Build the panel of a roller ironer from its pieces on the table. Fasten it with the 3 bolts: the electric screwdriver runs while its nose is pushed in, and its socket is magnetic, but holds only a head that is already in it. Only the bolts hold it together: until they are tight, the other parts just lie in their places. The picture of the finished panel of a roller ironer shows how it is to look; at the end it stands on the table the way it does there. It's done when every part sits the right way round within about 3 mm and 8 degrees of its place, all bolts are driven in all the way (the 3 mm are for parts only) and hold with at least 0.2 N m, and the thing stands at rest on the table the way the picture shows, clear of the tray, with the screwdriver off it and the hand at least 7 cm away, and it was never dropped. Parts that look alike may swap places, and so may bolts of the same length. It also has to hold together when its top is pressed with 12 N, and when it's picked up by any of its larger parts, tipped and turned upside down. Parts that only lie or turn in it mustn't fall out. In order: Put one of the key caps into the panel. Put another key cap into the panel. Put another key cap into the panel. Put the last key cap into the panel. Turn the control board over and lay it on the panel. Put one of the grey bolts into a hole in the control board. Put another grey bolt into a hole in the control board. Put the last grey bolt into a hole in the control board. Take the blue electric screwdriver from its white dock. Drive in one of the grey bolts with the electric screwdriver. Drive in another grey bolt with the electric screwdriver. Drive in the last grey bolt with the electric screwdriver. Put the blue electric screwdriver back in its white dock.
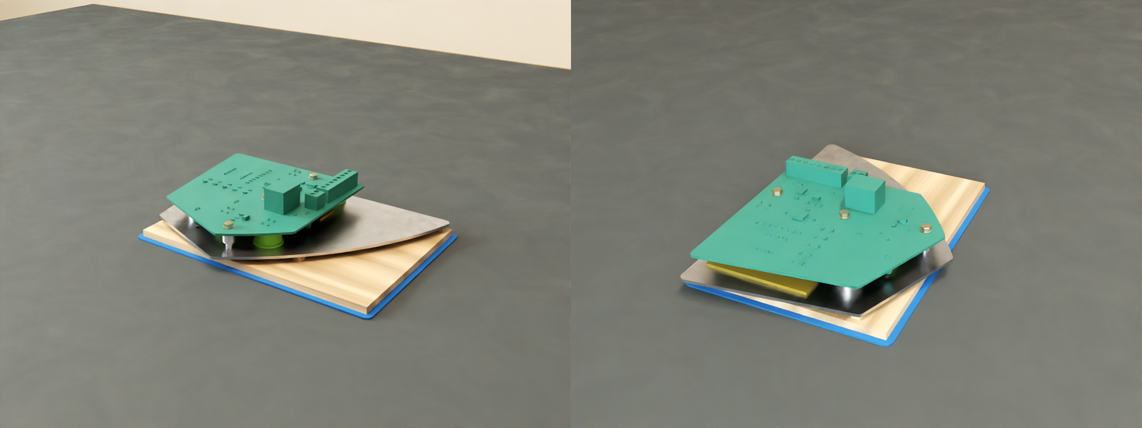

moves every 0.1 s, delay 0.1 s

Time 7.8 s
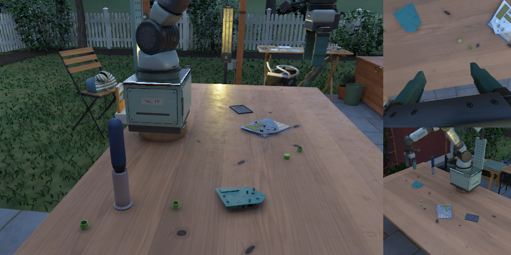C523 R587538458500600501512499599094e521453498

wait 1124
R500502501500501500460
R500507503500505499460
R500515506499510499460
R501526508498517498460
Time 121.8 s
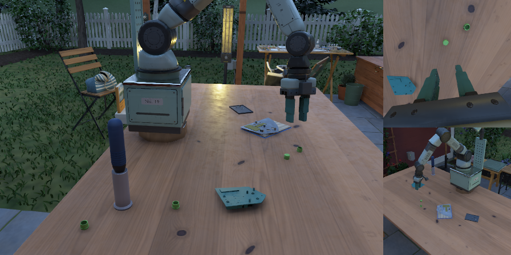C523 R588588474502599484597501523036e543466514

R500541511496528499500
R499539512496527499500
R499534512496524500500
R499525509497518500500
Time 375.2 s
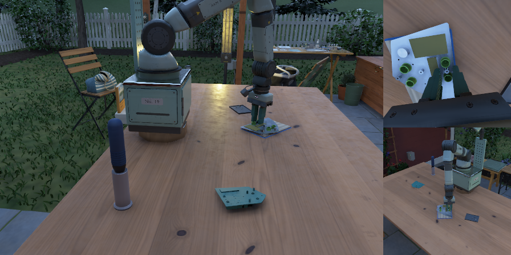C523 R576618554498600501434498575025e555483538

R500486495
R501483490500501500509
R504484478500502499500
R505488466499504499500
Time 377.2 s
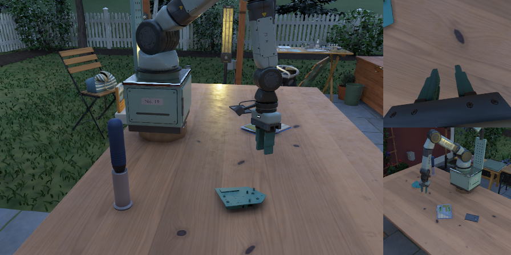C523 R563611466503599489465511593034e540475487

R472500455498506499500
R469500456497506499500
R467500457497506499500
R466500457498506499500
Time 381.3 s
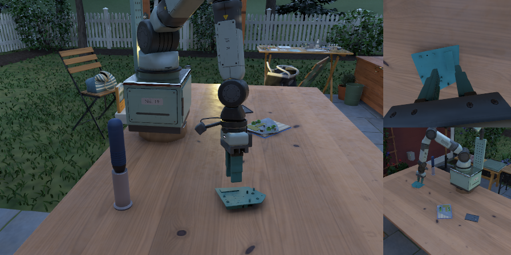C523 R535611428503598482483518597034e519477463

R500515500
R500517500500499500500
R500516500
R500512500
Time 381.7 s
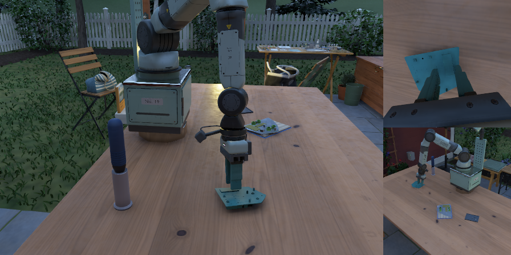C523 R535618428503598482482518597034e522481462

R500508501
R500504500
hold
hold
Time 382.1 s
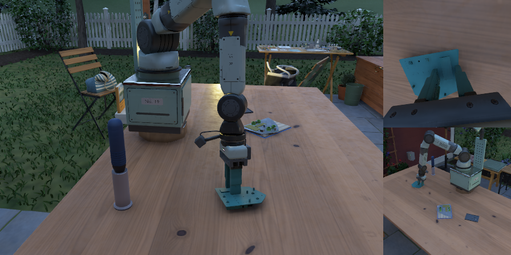C523 R535620428503598482482519597034e525485461

R500500500500500500476
hold
hold
hold
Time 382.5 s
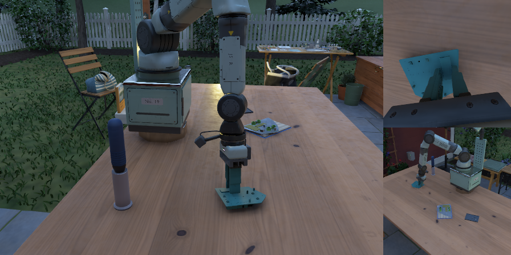C523 R535620428503598482482519597019e525485461

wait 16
R500497500
R500492501
R501487503500501500500
R504484507500504500500
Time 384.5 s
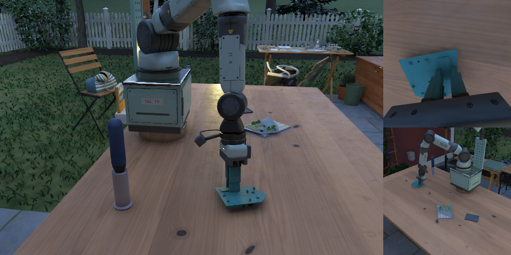C523 R535619428503598482482519597019e524483461

R510486517500508500500
R515490527500512500500
R520495537500517500500
R524498543500520500500
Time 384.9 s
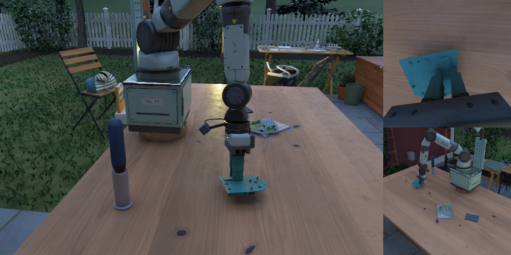C523 R538614435502598482492519598019e527478468

R525501546500520500500
R526501547500520500500
R526500548500521500500
R523499544500520500500
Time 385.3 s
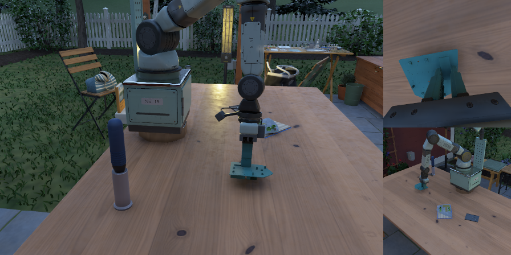C523 R548613453496598482521519596019e541477486

R520502540500518500500
R516507531500514500500
R512512520500509500500
R507513509500505500500
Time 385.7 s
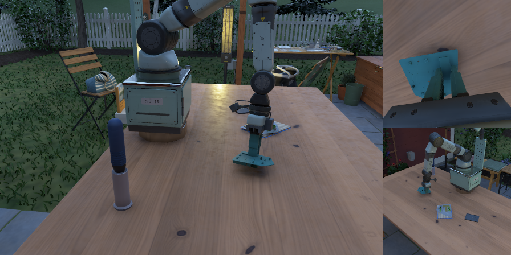C523 R556614470491598483544519587019e549479501

R503513503
R501510501
R499507500
R500503500
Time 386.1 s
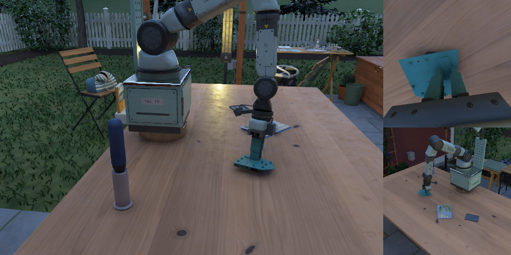C523 R558620472491598483548519585019e553484502

R500501500
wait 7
R500500500500500500515
hold
hold
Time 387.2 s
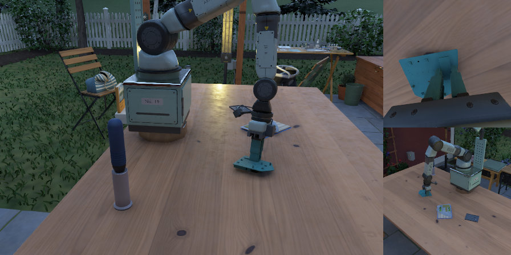C523 R558620472491598483548519585019e553484502

hold
hold
hold
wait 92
R500498500
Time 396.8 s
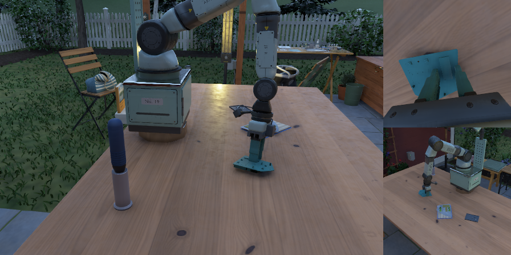C523 R558620472491598483548519585034e553484502

R500494500
R499489499501500499500
R499485497504500498500
R498486494509500496482
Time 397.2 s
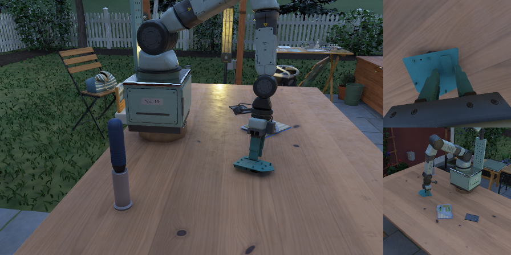C523 R558617472492598484549518586034e552482502

R499489489514500492500
R498493485518500490500
R498497484520500489500e439505421
R497498482522500488500e435515426
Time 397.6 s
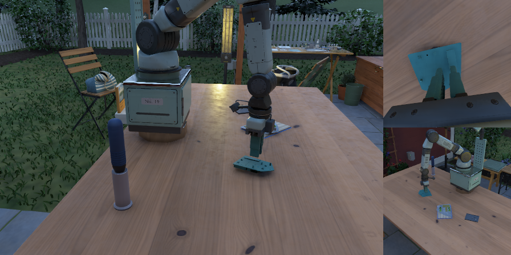C523 R557613468502600505549495587016e536477479

R498498482523500487500
R499497480525500485500
R499496479525500485500
R497496478526501485500
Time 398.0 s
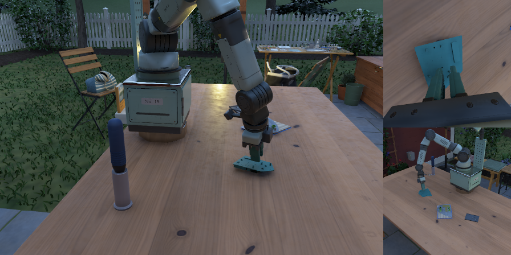C523 R557612460520591537545458579016e509485452

R496496479526500485500
R494496479526500485500
R494496479525500485500
R494496480524501486500
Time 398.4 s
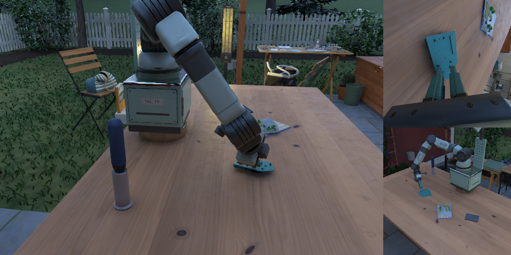C523 R555609451537566566532425558016e487506437

R496497484519500489500
R498498489513500493500
R499499495507500496500
R500500498
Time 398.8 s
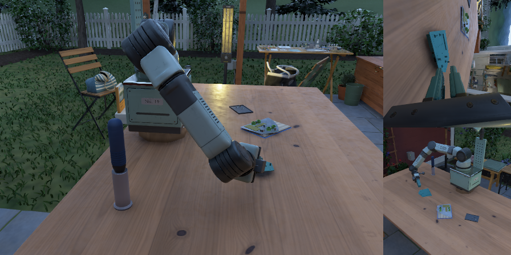C523 R553608444544543578521410538016e480525434

hold
hold
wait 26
R500501500
R501503501
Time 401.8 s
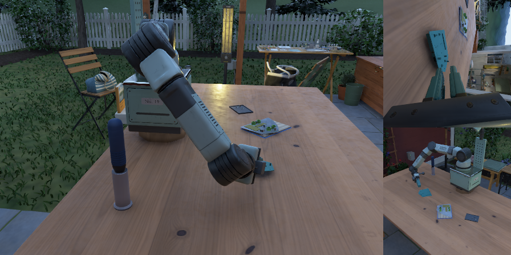C523 R553608444545542579520409537016e480527434

R501507502
R502513504
R503517505
R504518507
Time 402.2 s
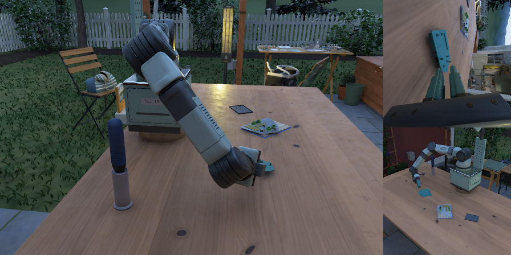C523 R554611445545542579520409537016e481529434

R505516508
R505511509
R505505509
R505501509
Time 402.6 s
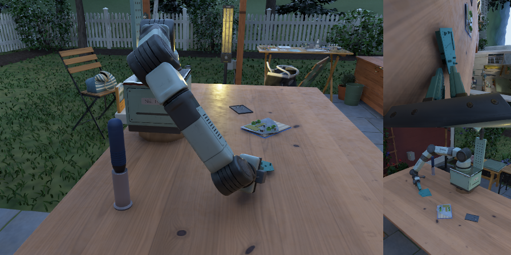C523 R556617448545542579520409537016e483534435

R505500507
R503500505
R502500503
R500499502
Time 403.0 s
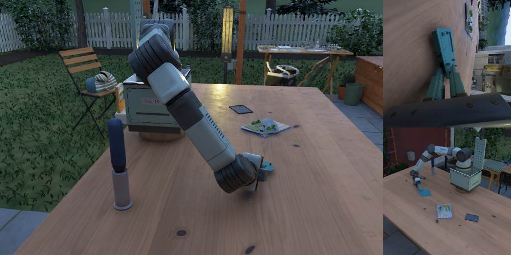C523 R558618451545542579520409537016e484533435

R500499501
hold
R500500500501500500484
hold
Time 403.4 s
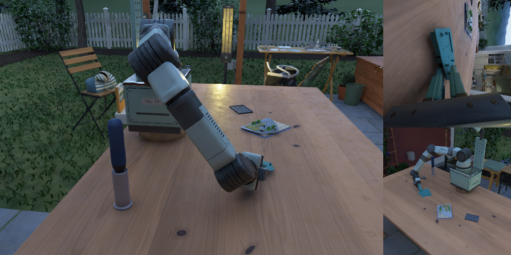C523 R558617452545542579520409537016e484533435

hold
hold
hold
hold
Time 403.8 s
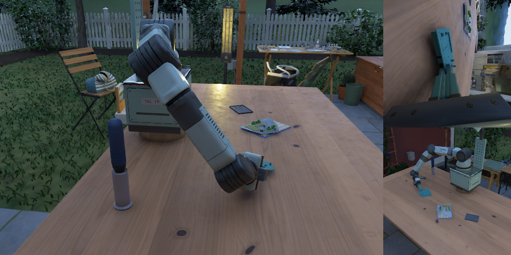C523 R558617452545541579520409535003e484533435

hold
hold
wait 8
R500499500
R500494501
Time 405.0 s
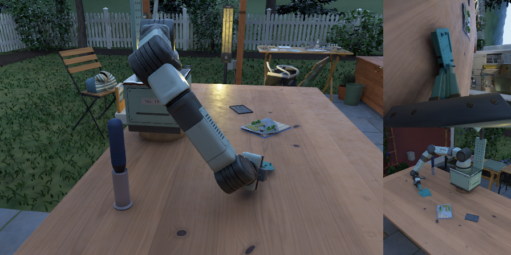C523 R558617452545540580520408534003e484534435

R500485501
R499478502
R501473501498499500500
R502473502
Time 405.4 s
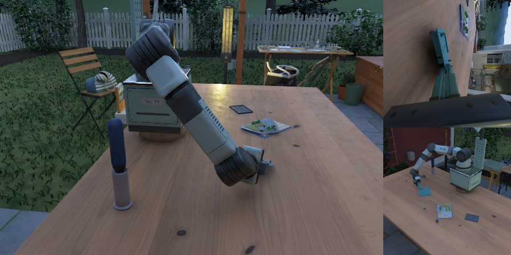C523 R558611452545541579520409536001e482528434

R503479502
R502487502501500501500
R501494501505504508500
R500497499509509516500
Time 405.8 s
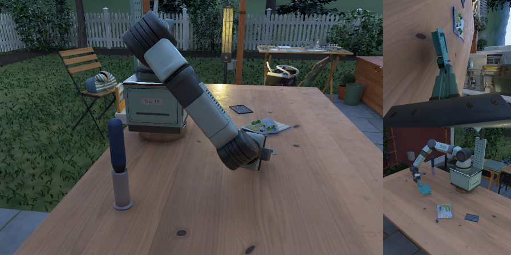C523 R559603453545542579521409536001e482521434

R499499499515514527500
R499500500521519536500e515490503
R500500500524523542500
R500500500525524543500
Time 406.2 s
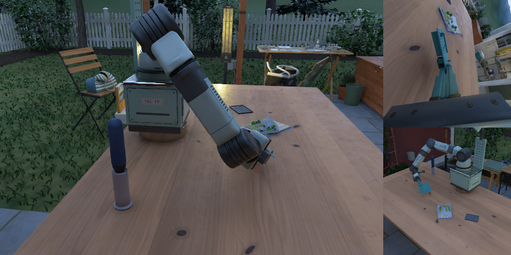C523 R559602453544542579557418511001e486516435

R500500500526524545500
R500500500525523544500
R500499500525523545500
R500499500525524545500
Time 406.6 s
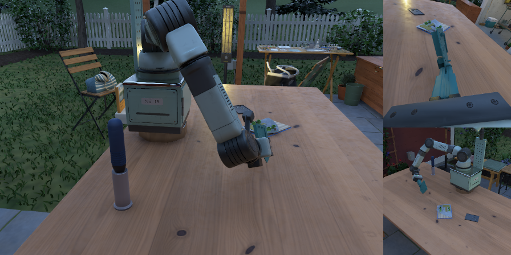C523 R559602453545542579589472465001e495512438

R501500500525524545500
R500500501525524544500e517496506
R500501501525524544500
R500500500526524545500
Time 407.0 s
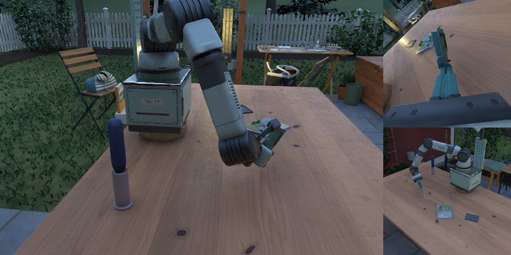C523 R559602453544542579567543440001e504509441

R501500500525523544500
R500500500523522541500
R500500501518518533500
R500500500513512523500
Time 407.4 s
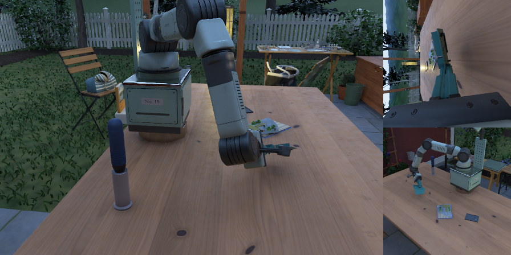C523 R559602453544541579505587452001e512508444

R500503500507507512500
R500508500
R499515499
R499521497
